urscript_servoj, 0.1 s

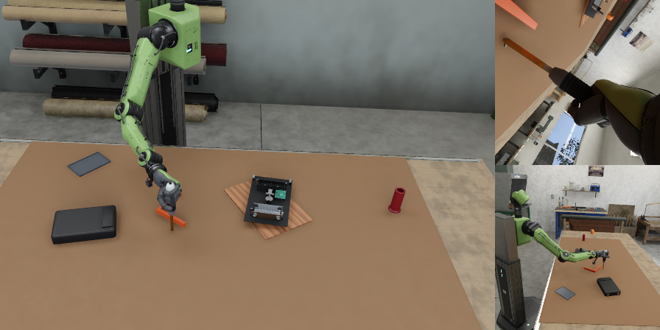R joints 19 47 59 -2 -47, 609 -665 932, 48 -88 -6, 87 48 -6, 0, tips 35 64 103, 20 38 66, 6 37 66, -10 36 59. Torso joints 665. Base. Camera 1465 -1413 1953, -46 65 -60, 79 61 4
servoj([0.3353, 0.8251, 1.0254, -0.0426, -0.8166])
rq_move(255)
set_thumb([0.035, 0.064, 0.103])
set_index([0.020, 0.038, 0.066])
set_middle([0.006, 0.037, 0.066])
set_ring([-0.010, 0.036, 0.059])
set_torso([0.665])
set_base([0.000, 0.000, 0.0000])

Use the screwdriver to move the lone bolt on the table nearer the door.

servoj([0.3674, 0.8081, 0.9965, -0.0316, -0.8346])
set_thumb([0.034, 0.065, 0.102])
set_index([0.021, 0.045, 0.059])
set_middle([0.006, 0.048, 0.060])
set_ring([-0.010, 0.044, 0.053])
set_base([0.000, 0.000, -0.0006])
